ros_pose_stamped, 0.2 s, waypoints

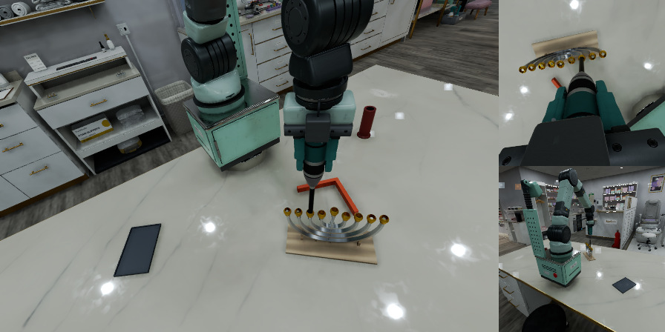R 423 -37 1046, 0 0 -100, -69 -73 0, 37. Camera 637 -253 1330, -67 29 -68, 51 84 -15
pose: {position: {x: 0.4234, y: -0.0370, z: 1.0460}, orientation: {x: 0.930, y: -0.369, z: 0.000, w: 0.001}}
gripper: {position: 0.0373}

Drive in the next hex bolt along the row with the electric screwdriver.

pose: {position: {x: 0.4237, y: -0.0373, z: 1.0424}, orientation: {x: 0.930, y: -0.369, z: -0.001, w: 0.002}}
gripper: {position: 0.0209}
